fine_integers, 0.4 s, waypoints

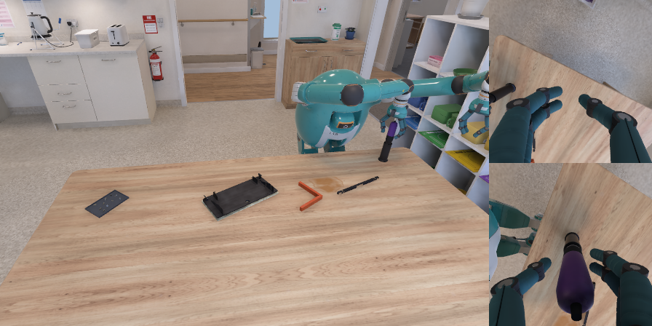R 300 175 919, -1 0 -100, 86 50 0, 58, tips 0 -38 146, 12 37 147, -12 37 147. L 522 379 1022, 0 0 -100, 91 41 0, 24, tips 0 21 145, 12 -20 147, -12 -20 147. Base. Camera 1488 -718 1586, -83 11 -55, 13 99 0
29957,17487,91881,-15601,-27163,-7,5775,0,-3804,14581,1152,3709,14707,-1152,3652,14685,52155,37895,102248,-17127,-26327,-28,2375,0,2095,14528,1151,-1997,14653,-1152,-1984,14667,0,0,0

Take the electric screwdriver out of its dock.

30155,17461,90681,-15716,-27198,78,2607,0,-1477,13993,1151,1881,14316,-1152,1876,14295,52141,37943,102307,-17129,-26327,-31,2403,0,2208,14548,1152,-2005,14648,-1151,-2081,14673,0,-80,0
